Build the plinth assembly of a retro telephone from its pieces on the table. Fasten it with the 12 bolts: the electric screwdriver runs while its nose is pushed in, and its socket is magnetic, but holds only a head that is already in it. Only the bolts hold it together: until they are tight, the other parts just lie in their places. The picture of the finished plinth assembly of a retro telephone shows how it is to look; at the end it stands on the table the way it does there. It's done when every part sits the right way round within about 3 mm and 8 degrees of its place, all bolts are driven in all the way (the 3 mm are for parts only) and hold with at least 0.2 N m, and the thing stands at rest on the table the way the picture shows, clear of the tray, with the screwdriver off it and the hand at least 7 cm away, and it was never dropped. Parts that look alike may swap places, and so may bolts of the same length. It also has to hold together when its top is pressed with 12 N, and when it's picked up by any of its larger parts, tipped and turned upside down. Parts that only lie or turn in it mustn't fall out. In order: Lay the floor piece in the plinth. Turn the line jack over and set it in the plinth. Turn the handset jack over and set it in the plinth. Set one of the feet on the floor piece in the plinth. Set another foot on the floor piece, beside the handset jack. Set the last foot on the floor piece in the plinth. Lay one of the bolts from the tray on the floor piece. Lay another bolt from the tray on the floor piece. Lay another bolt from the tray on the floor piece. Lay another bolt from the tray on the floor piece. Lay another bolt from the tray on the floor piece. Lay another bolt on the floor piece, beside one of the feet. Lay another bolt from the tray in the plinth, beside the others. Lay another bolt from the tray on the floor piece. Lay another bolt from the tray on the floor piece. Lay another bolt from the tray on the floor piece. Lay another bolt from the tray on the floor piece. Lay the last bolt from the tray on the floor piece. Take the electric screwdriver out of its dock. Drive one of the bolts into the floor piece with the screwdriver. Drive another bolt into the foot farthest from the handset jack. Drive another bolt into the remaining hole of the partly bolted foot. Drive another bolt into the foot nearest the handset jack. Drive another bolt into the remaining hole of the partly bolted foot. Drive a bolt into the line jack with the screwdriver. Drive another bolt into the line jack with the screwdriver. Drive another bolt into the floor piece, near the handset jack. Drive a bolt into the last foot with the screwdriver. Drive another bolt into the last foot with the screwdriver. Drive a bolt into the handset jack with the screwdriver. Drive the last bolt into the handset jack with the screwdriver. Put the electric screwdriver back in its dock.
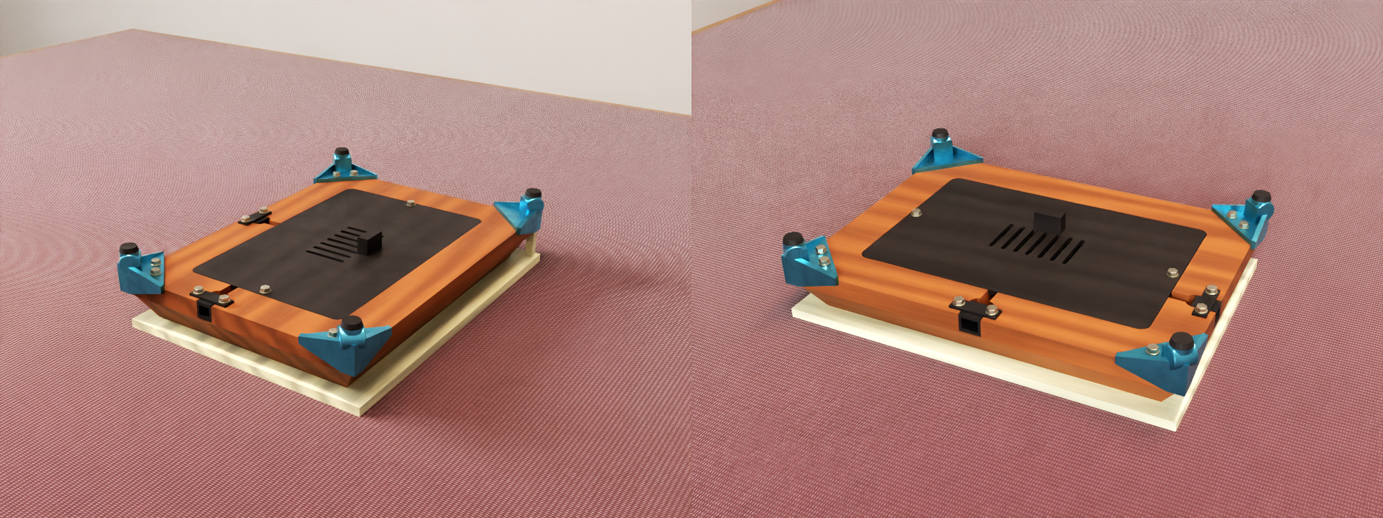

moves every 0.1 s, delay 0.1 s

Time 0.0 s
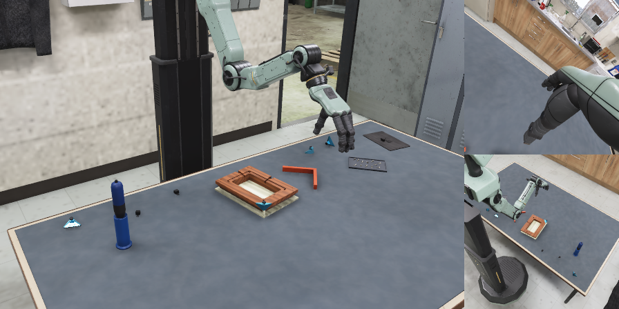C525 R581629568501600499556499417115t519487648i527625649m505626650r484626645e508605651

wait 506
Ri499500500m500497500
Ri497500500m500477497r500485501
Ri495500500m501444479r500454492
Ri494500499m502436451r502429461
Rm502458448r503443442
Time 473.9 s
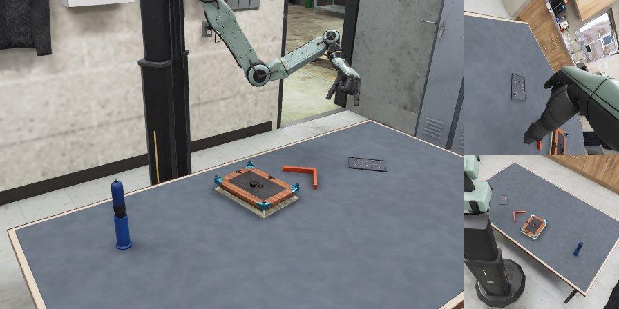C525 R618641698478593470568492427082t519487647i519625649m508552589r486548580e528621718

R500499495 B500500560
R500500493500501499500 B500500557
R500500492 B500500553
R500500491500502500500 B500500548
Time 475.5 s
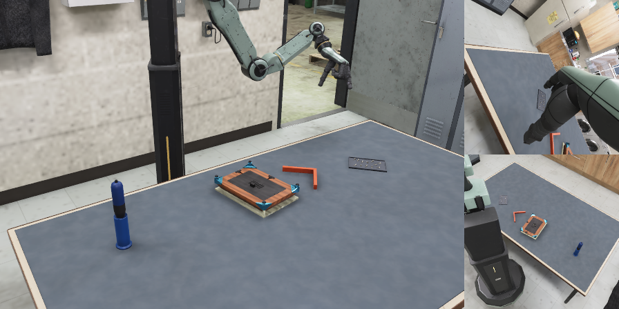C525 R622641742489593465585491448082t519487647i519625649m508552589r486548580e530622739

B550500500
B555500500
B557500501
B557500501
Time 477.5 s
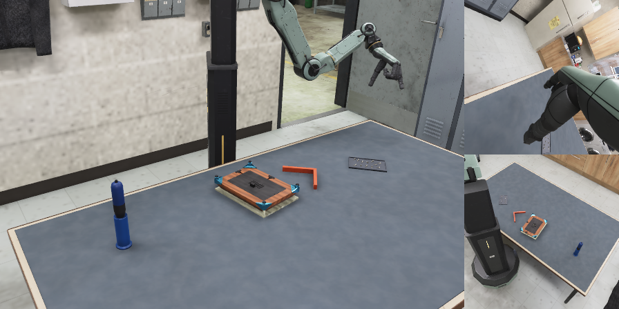C525 R679641746488593465585491448082t519487647i519625649m508552589r486548580e586622743

hold
R497502493501500500500t500508501i500497501
R491506481502500499500t500512501i500493501
R486510468503499499500t500513501i500490501
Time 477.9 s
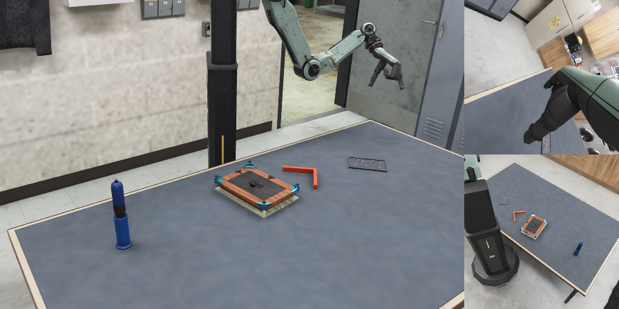C525 R679642745488593465585492448080t519489648i519624649m508552589r486548580e586622742

R482513458504499499500t500511500i500490500
R480515454505499498500t500510500i500491500
R480517452505499498500t500509499i500491500
R481517453505499498500t500510493i500490498
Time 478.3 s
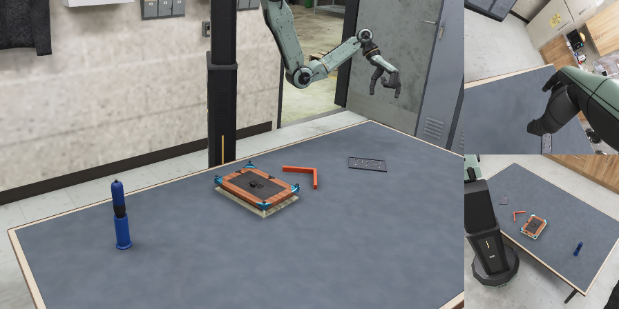C525 R671647728491595471586493449057t519505649i520610650m508552589r486548580e574629732

R480517455505499498500t501512485i500490492
R480518455505499498500t502509484i501490487
R480518454504499498500t502505488i502491484
R480518453504499498500t501505494i502492489
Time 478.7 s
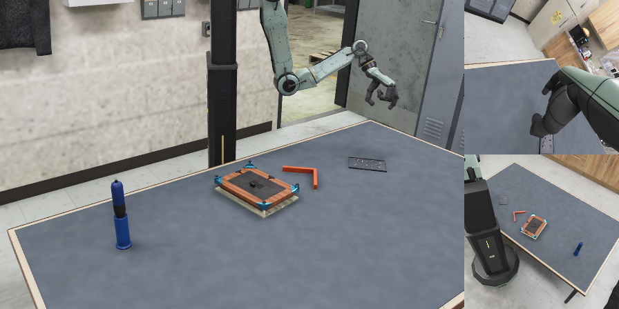C525 R663655708494598479586495450034t521520635i520595641m508552589r486548580e559633723

R479518453505500498500t501508498i502491495
R479518453505500498500t500510499i501491499
R480517453504499498500i501490500
R481516453504499498500i501490500
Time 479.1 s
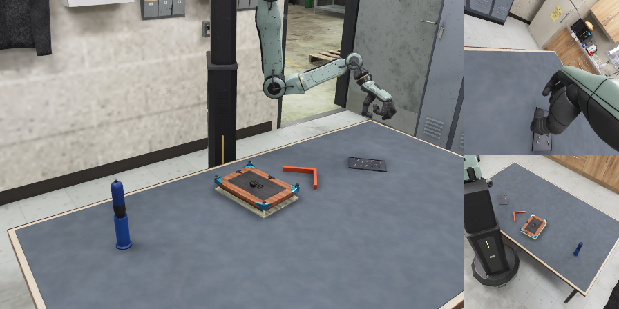C525 R654663688497599487587497451020t522529629i523583631m508552589r486548580e547635719

R481517453504499499500t501504500i501495500
R481517452504499499500t501507500i501495500
R481517452504499498500t500508500i500496500
R482515457504500498500t500498499i500496499r500500499
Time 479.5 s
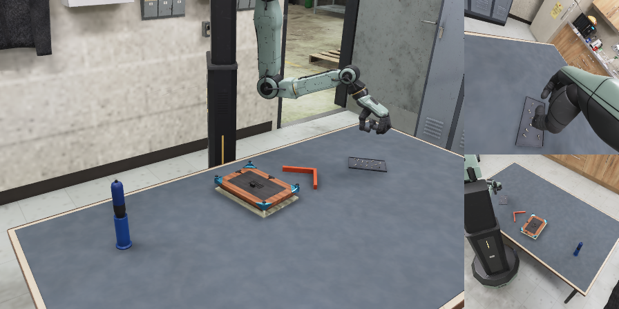C525 R645670667499600495588499452008t523536629i524575631m508552589r486548580e544635718

R486511466503500499500t500499498i501494497m500500496r500500497
R491507479t500500499i501495498r500500496
R496503492500500500500t500502499m500500496r500500496
R499501499t500502500m500500496r500500497
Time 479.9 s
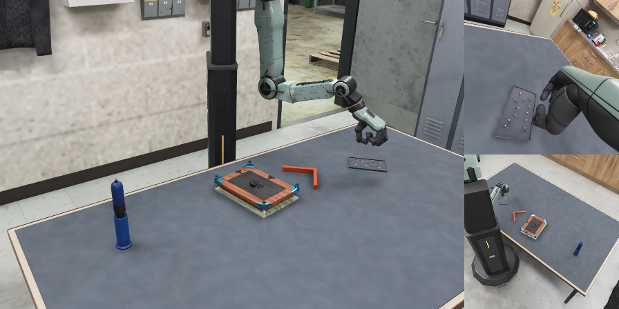C525 R639676652501600500588499453003t523538628i525568629m508552586r486548577e546635716

Rt500502500r500500497
Rt500502502i499504502m500501504r500500505
Rt500502501m500502505
hold
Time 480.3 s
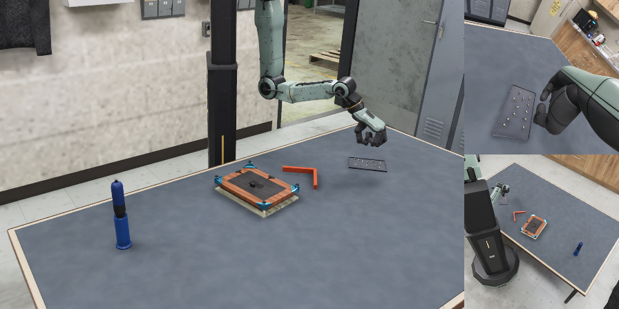C525 R639676652501600500588499453001t523540628i525568629m508552583r486548575e546635716

Rm500500502
hold
hold
Rm500499502
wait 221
R500501500500501500500t500499500i500501500
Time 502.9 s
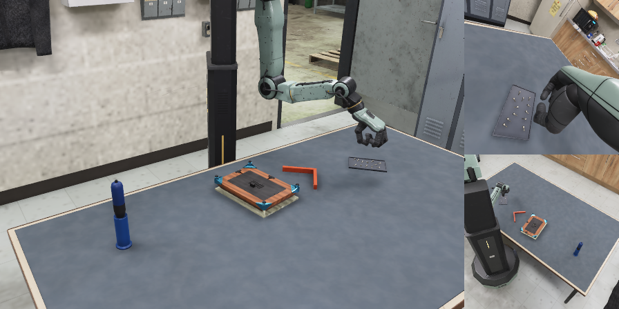C525 R639676652501600500588499453001t523542629i524571631m508552590r486548579e545635716

R498505500500504499500
R494511500500507498500
R490517501499511496500
R488520500499513495500
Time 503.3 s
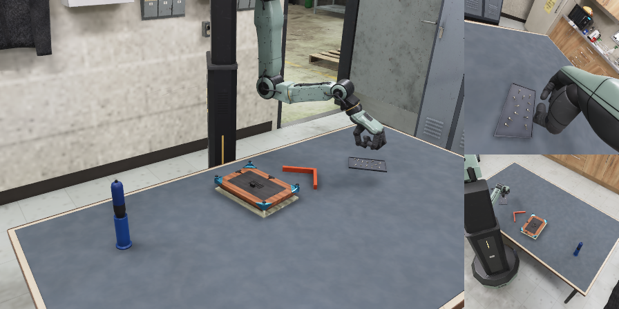C525 R637679652503600500584497446002t523541629i524572631m508552590r486548579e544635718

R488521501499514495500
R489521500499514496500
R490517500499511497500
R493511500499508497500
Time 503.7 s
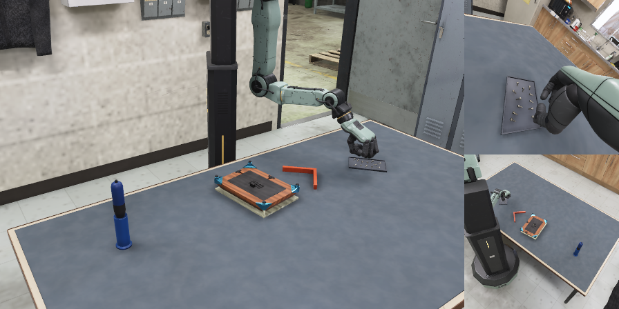C525 R633688652509600498571492430002t523541629i524572631m508552590r486548579e536635724

R496506500
R499502500500501500500
hold
hold
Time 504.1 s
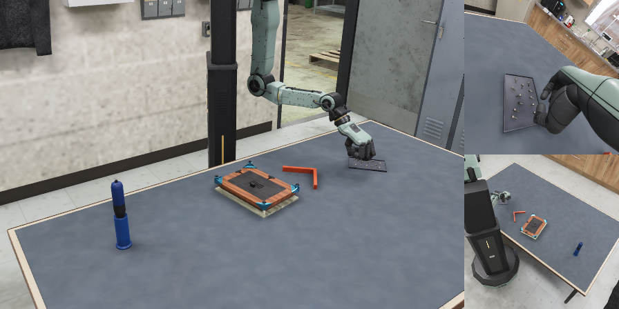C525 R631690652511599497567490426002t523541629i524572631m508552590r486548579e534635726

R500500500
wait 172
R500501500500501500500
R502505502500503500500
R505511504500506500500
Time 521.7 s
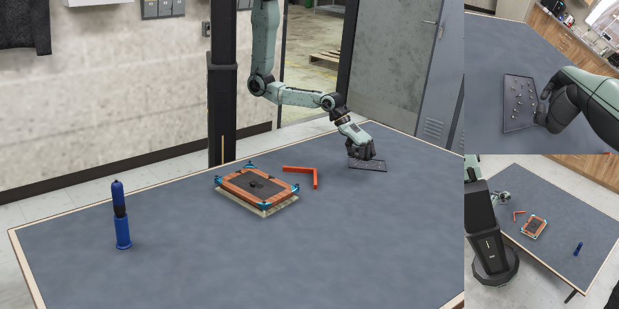C525 R631691651511599496567490426002t523541629i524572631m508552590r486548579e534635725

R506513505500507500500
R506513506500506500500
R504511504500504500500
R501509501
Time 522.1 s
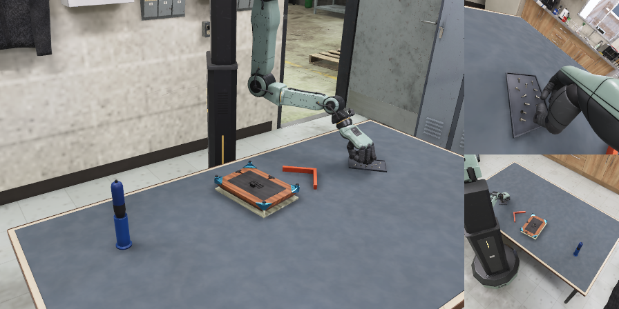C525 R634696653510599496560490420002t523541629i524572631m508552590r486548579e535635724

R500506500
R500504500
R500502500
hold
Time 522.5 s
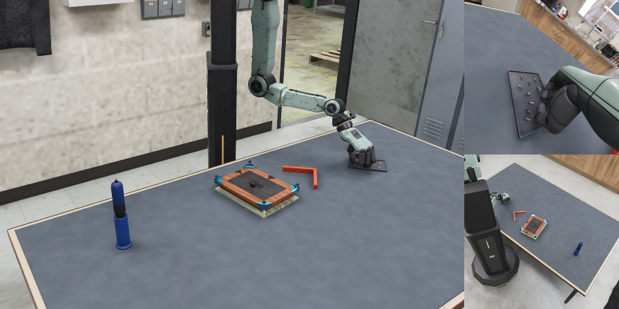C525 R634699654510599496558490419002t523541628i524572631m508552590r486548579e535635724

hold
hold
Rt499499501
Rt499502501i500497500
Rt500504501i501495500
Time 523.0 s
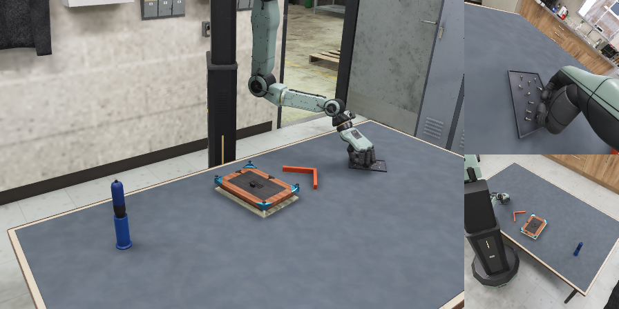C525 R634699654510599496558490419002t522541628i524572631m508552590r486548579e535635724

Ri501495500
Rt500504501i500495500
Rt500503500i500495500
Rt500503500
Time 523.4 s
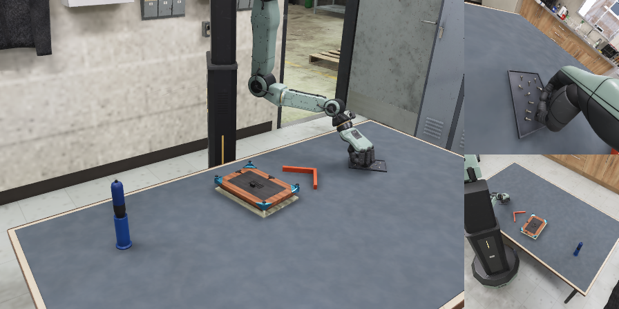C525 R634699654510599496558490419000t522546629i525566631m508552590r486548579e535635724

Rt500504500
Rt500499500i500499499
Rt500501499i500497499m500500497r500500498
Rm500499496r500500497
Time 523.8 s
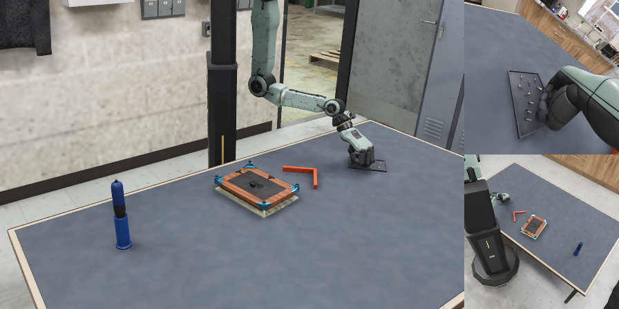C525 R634699654511599496558490419000t522548628i525564631m508552590r486548579e535635724

Rm500500496r500500496
Rm500500496r500500497
Rr500501497
Rm500501497
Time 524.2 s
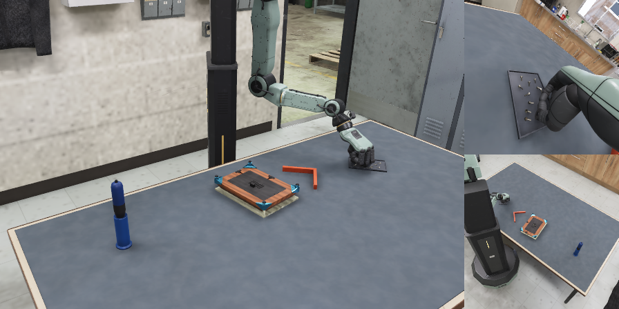C525 R634699654511599496558490419000t522547628i525563631m508552584r486548575e535635724

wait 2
Rr500500499
R499498500
R499496500
R500494500
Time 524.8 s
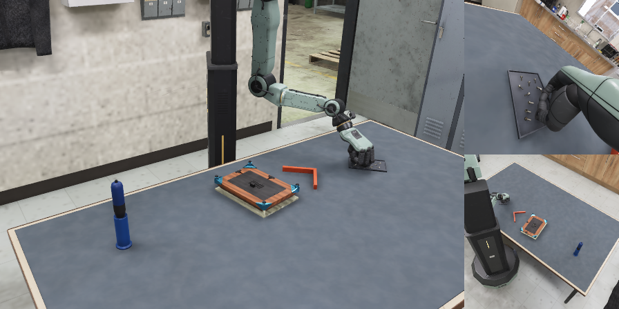C525 R634698654510599496558490419000t522547628i525563631m508553582r486549573e535635724

R500495500
R500497500
hold
hold
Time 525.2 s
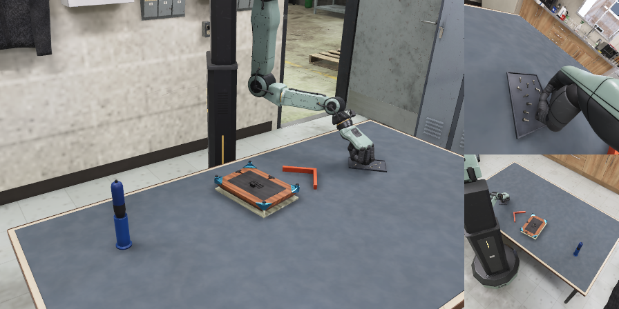C525 R634696654510599496559490420000t522547628i525563631m508553582r486549573e535635724

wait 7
R500492500
R499481500r500500501
R500475501m500499501
R500476502
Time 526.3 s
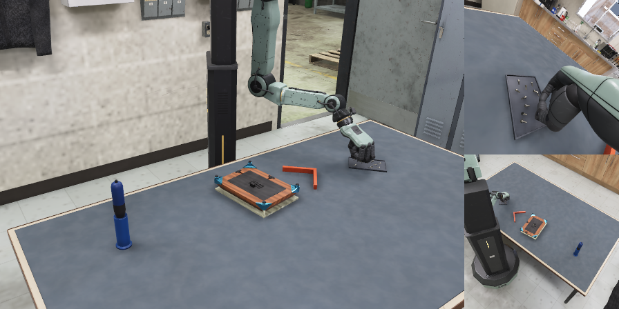C525 R634692654510599495559490420000t522547628i525563631m508553582r486549573e534635724

R500483501m500500501r500500501
Rm500500501
R501499500
Rm500500501r500500501
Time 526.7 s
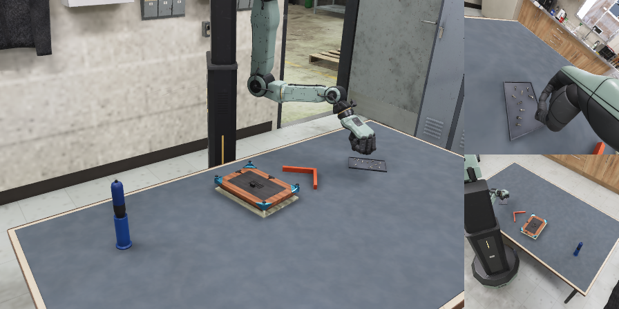C525 R634685654510599495559490420000t522547628i525563631m508552583r486549574e534635725

hold
B499500500
B490500500
B476500500
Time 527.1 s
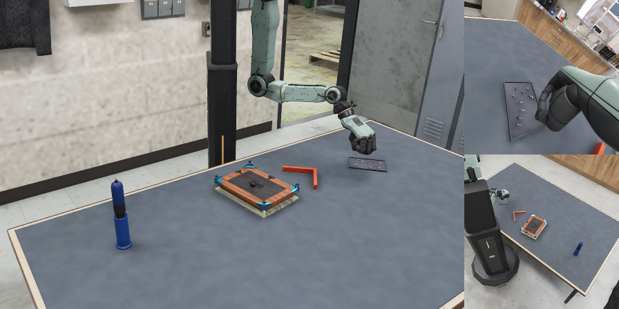C525 R634685654510599496559490419000t522547628i525563631m508552584r486549575e534635724

B464500500
Rm500500501 B457500500
B457500500
B463500500
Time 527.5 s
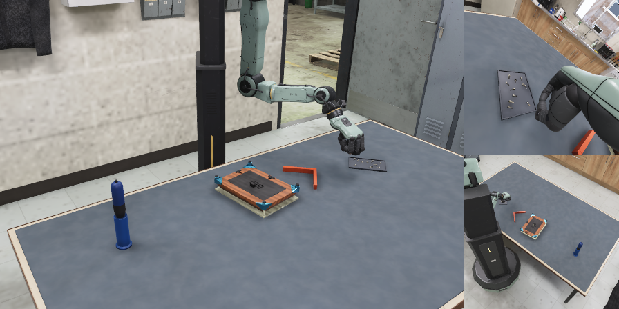C525 R620685653510599496559490419000t522547628i525563631m508552584r486549575e520635723

B475500500
hold
hold
hold
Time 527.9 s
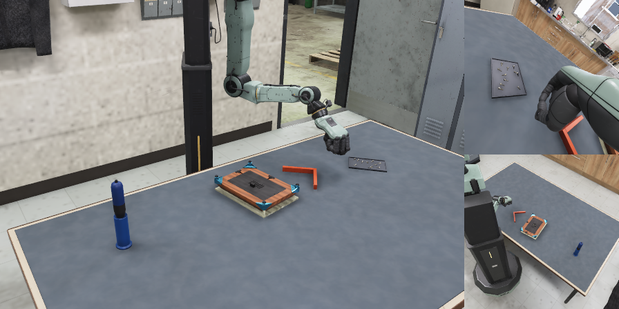C525 R608685652511599496558490419000t522547628i525563631m508552585r486549575e509635723

hold
hold
hold
hold
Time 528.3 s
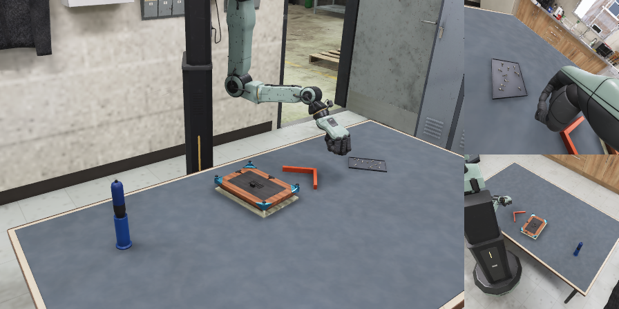C525 R609685652510599496559490419000t522547628i525563631m508552585r486549575e509635722

hold
hold
hold
hold
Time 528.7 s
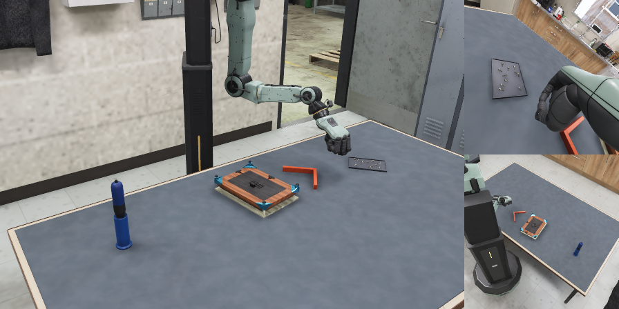C525 R609685652510599496559490419000t522547628i525563631m508552585r486549575e509635723

R494500498500501500500
R482500494500504500500
R469499489500507500500
R460499485501509500500
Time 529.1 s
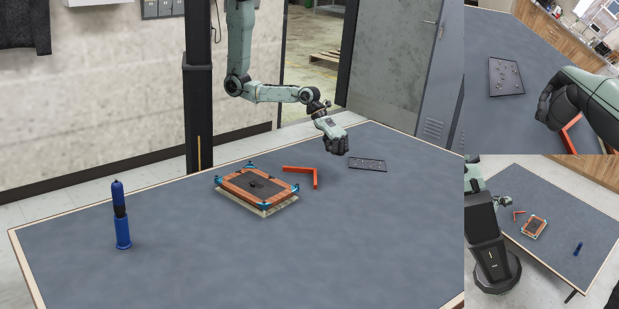C525 R605685651510599495556490418000t522547628i525563631m508552585r486549575e507635724

R456499483501511500500
R455498482500511501500
R455498481500511501500
R455499481500511501500
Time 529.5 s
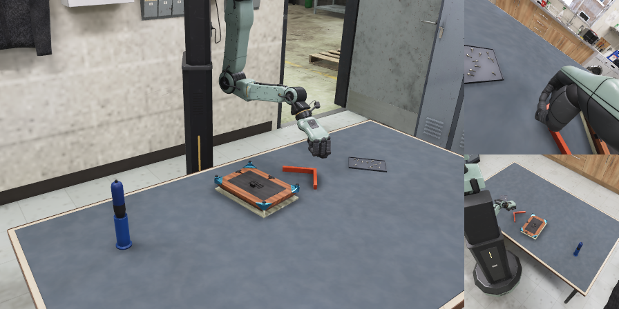C525 R587685644510599495543491410000t522547628i525563631m508552585r486549575e502634731

R454499482500511501500
R453498482500511501500
R453498482500511501500
R454498483500511501500
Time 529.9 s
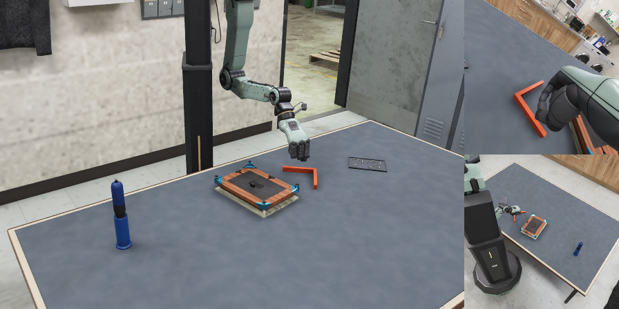C525 R567684635509599495528492404000t522547628i525563631m508552585r486549575e503633739

R454498483500511502500
R454499482500511502500
R454500481500511501500
R453500480500511501500
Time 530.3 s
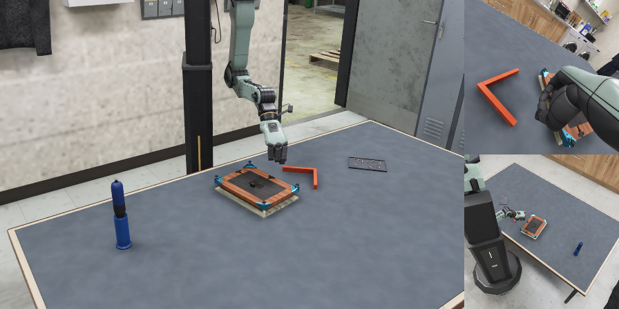C525 R546683628508599494512493401000t522547628i525563631m508552585r486549575e508632742

R453500481500511502500
R454500482501511502500
R454500482501511502500
R452499481500511502500
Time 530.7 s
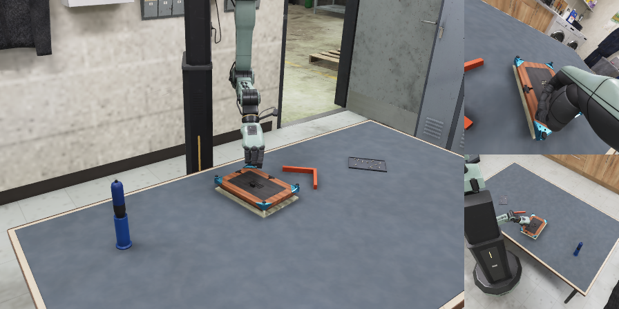C525 R526683620507600494496494400000t522547628i525562631m508552585r486549575e514633739

R456500483500510501500
R465499486500508501500
R476499490500506502500
hold
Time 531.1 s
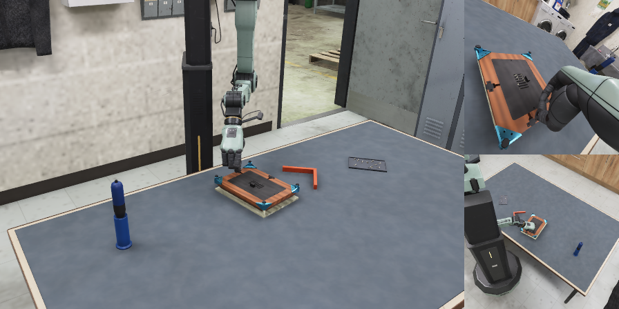C525 R507683613506600494482495402000t522547628i525562631m508552585r486549575e517635731

R498500499
hold
hold
hold
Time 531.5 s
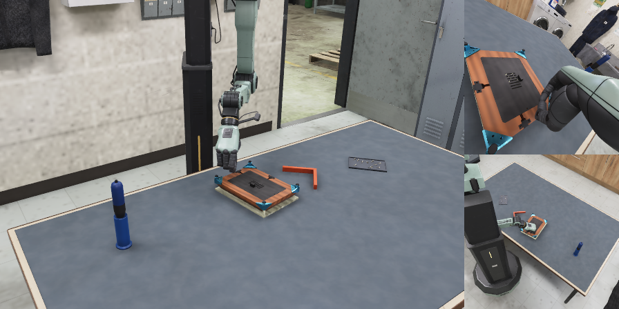C525 R505683611504600494480495402000t522547628i525562631m508552585r486549575e517635730

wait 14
Ri500499499
hold
hold
hold
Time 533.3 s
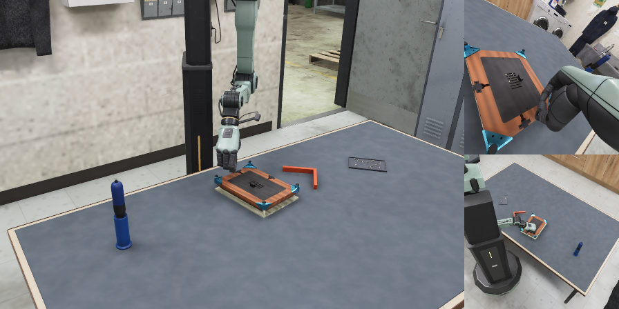C525 R505683611504600494480495402000t522547628i525563631m508552585r486549575e517635730

hold
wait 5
Ri500499500
hold
hold
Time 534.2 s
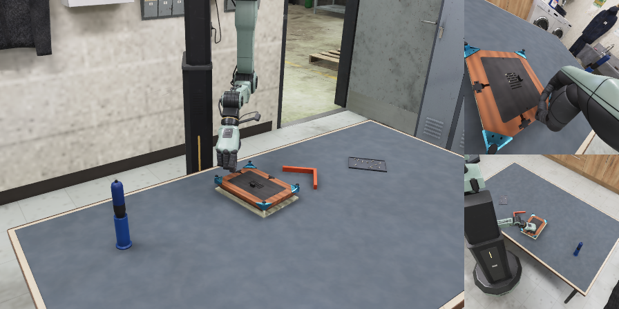C525 R505683611504600494480495402000t522547628i525562631m508552585r486549575e517635730

hold
R500504500
R501513501
R502516501
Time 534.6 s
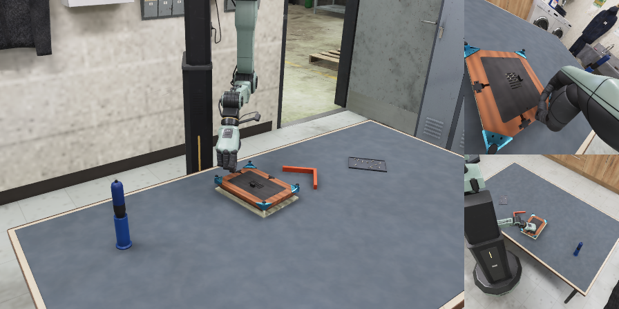C525 R505683611504600494480495402000t522547628i525562631m508552585r486549575e517635730

R502512501
R501508501
R500505500
R500503500
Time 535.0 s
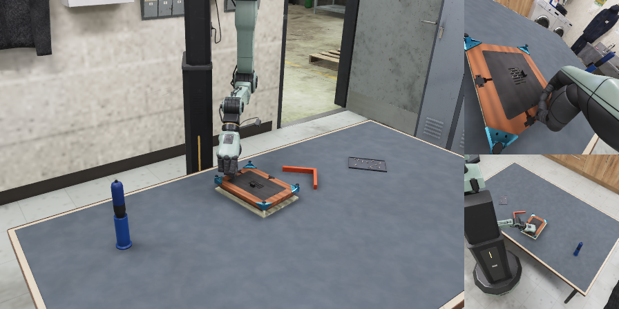C525 R505689612504600494480495402000t522547628i525562631m508552585r486549575e517635731

R500502500
hold
hold
hold
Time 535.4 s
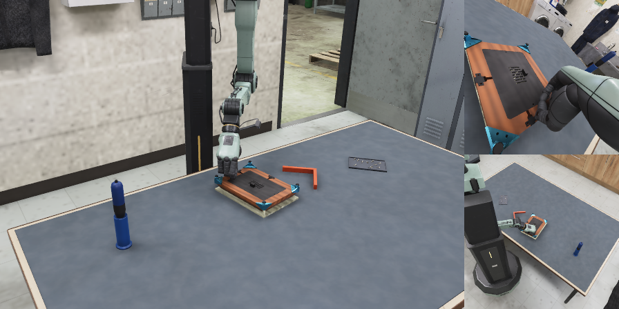C525 R505690612504600494480495402000t522547628i525562631m508552585r486549575e517635731

hold
Rt500501500
Rt500499500i500501500
hold
Ri500501500
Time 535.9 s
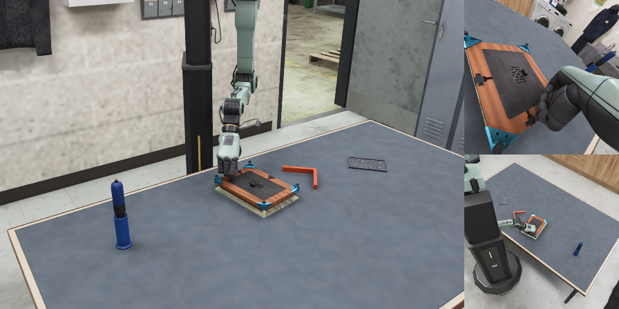C525 R505690612504600494480495402000t522547629i525563631m508552585r486549575e517635731

Rt500497500i499504500m500500501r500500501
Rt500496500i499505500
Rt500494500i499507500m500500502r500499502
Rt500495500m500500503r500499503
